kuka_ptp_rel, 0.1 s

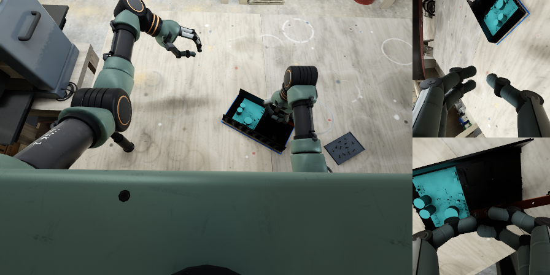R joints 10 4 91 4 -100 131, 474 -258 128, 1 -1 -100, -65 -76 0, 7, tips 0 -15 131, 12 17 132, -12 1 127. L joints 45 -2 49 46 -87 -73, 657 51 275, 8 -74 -67, -23 64 -73, 14, tips 0 16 145, 12 -15 146, -12 -15 147. Torso joints 855. Base. Camera 110 5 830, 36 0 -93, 1 -100 0

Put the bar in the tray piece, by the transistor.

R: PTP_REL {A1 -0.01, A2 -0.18, A3 0.08, A4 -0.25, A5 -0.07, A6 -0.01}
R: GRIP(0.0)
L: PTP_REL {A1 -0.03, A2 0.13, A3 0.02, A4 0.16, A5 -0.05, A6 -0.07}
L: GRIP(14.1)
